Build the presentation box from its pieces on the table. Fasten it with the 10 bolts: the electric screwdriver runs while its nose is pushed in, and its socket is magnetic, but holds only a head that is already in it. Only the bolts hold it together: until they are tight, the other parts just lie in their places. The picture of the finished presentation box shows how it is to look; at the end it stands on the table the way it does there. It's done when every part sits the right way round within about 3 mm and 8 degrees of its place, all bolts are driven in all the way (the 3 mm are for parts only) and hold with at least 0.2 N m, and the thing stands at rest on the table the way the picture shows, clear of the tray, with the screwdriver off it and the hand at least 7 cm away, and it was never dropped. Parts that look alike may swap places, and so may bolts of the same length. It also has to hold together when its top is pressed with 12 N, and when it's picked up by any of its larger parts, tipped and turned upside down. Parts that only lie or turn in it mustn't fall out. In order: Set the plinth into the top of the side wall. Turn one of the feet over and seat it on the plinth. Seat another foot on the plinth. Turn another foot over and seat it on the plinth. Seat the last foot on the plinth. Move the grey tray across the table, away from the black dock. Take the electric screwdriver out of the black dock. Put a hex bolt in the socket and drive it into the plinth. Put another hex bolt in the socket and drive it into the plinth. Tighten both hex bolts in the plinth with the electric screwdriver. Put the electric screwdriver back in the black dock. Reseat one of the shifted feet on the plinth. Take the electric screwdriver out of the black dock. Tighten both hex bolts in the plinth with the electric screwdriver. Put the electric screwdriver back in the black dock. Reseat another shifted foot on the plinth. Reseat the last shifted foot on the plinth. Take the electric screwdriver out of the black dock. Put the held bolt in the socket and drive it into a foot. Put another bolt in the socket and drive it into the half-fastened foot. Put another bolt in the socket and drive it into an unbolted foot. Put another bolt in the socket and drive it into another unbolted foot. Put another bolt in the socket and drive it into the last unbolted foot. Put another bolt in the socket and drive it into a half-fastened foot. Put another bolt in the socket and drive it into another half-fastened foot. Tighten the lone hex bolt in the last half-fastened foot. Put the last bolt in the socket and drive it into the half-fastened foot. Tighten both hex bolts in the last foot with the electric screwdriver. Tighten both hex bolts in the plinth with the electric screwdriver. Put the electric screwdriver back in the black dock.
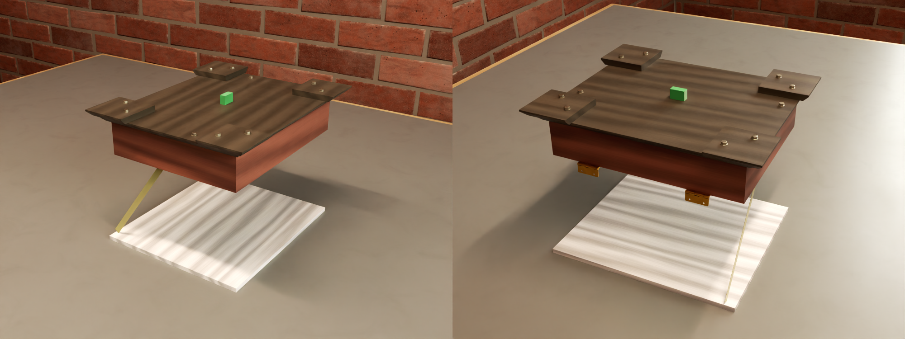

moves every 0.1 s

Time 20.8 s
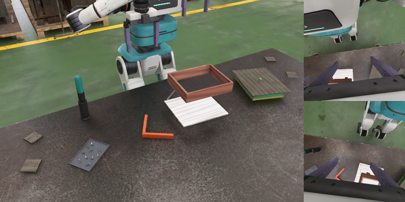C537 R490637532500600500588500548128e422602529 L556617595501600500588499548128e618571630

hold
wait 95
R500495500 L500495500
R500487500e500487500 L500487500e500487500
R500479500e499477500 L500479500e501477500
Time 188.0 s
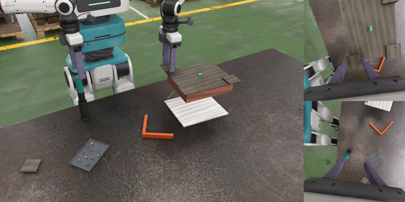C537 R428638478500600500547500412078e352568476 L519651512500600500537501407058e550558576

L500510499
hold
hold
hold
hold
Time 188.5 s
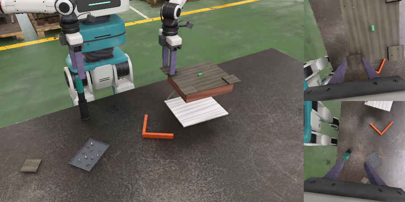C537 R428638477500600500547500412078e352568476 L519654512500600500539500408058e550560575

L500500500
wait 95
L502500500
L503501500
L505502502
L506503503
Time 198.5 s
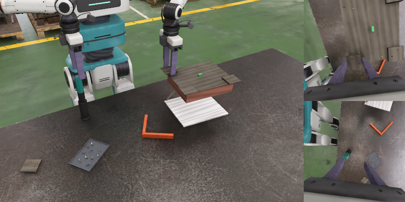C537 R428638477500600500547500412078e352568476 L520654512500600500539500408058e550560575

L504503502
L503503501
L501503500
L500503499
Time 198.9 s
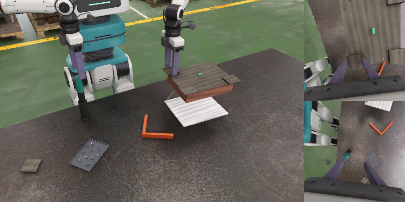C537 R428638477500600500547500412078e352568476 L522656513500600500539500408058e551561576

L501502499
hold
hold
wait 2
L500501501
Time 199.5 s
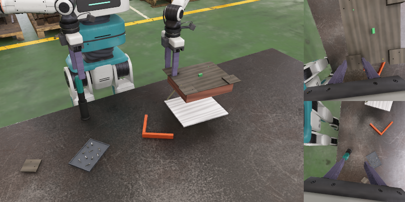C537 R428638478500600500547500412078e352568476 L522656513500600500539500408058e551561576

hold
L499501501
L499500501
L499500500
hold
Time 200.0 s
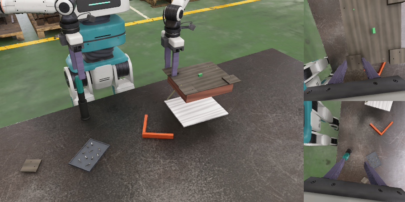C537 R428638477500600500547500412078e352568476 L521656513500600500539500408058e551561576

L499500499
L500500499
hold
hold
L501500500
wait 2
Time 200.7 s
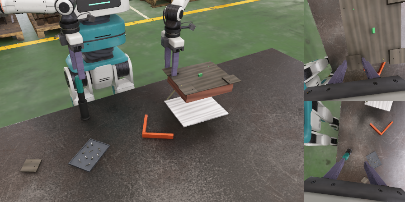C537 R428638477500600500547500412078e352568476 L521656513500600500539500408058e551561576

hold
hold
hold
hold
L500500500
hold
hold
L500500500500500500515
L500500500500500500512
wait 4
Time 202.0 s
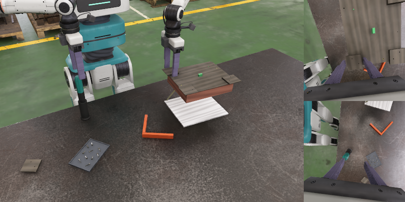C537 R428638477500600500547500412078e352568476 L522656513500600500539500408070e551561576

L500497500
L500491500
L499486500
L500484499
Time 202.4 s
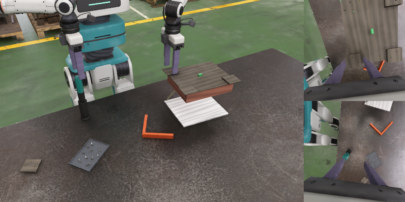C537 R428638478500600500547500412078e352568476 L521651513500600500539500408070e551560577

L500487498
L500494499
hold
L500500500
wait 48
R499500498500499500505
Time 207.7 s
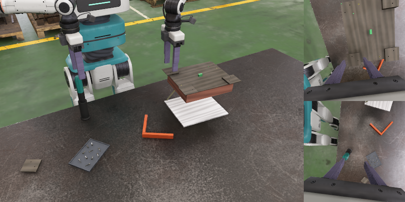C537 R428638477500600500547500412078e352568476 L521649512500600500539500408070e551559577

R496501494500497500500
R491503486500494500500
R485504478500490500497
R481509471500487500500
